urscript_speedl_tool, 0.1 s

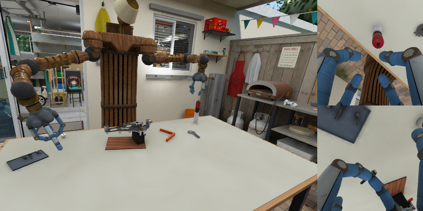R -523 434 757, 25 94 24, 70 -34 62, 0, tips 0 -9 162, 118 0 176, 0 9 163, -119 0 176. L 357 245 1384, -5 99 13, 43 14 -89, 61, tips 0 40 179, 41 0 179, 0 -40 179, -41 0 179. Base. Camera 540, 2 27 96, 100 -7 0

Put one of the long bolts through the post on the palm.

speedl(in_tool([-0.026, 0.110, -0.007, -0.50, 0.09, 0.60]), a=5) # right
rq_move(255) # right
set_thumb([0.000, 0.000, 0.000]) # right
set_index([0.000, 0.000, 0.000]) # right
set_middle([0.000, 0.000, 0.000]) # right
set_ring([0.000, 0.000, 0.000]) # right
speedl(in_tool([0.000, 0.000, 0.000, 0.00, 0.00, 0.00]), a=5) # left
rq_move(176) # left
set_thumb([0.000, 0.000, 0.000]) # left
set_index([0.000, 0.000, 0.000]) # left
set_middle([0.000, 0.000, 0.000]) # left
set_ring([0.000, 0.000, 0.000]) # left
set_base([0.000, 0.000, 0.00])
